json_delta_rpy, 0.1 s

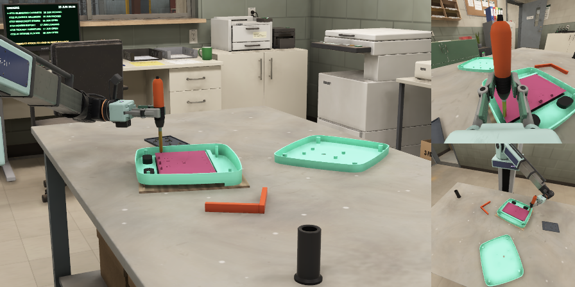R 618 423 149, 76 -65 1, -65 -76 -1, 30. Base. Camera 56 -1239 473, 40 89 -23, 91 -41 -1

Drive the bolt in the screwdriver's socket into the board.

{"arm": {"grip": 0.01}}
